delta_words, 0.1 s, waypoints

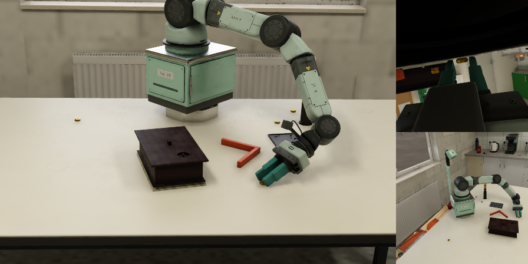R 195 692 1385, -78 48 -41, 46 0 -89, 26. Camera 710, 1 38 93, 100 -2 0

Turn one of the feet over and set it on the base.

R left 1 down 1 near 1 tipaway 0 close 3
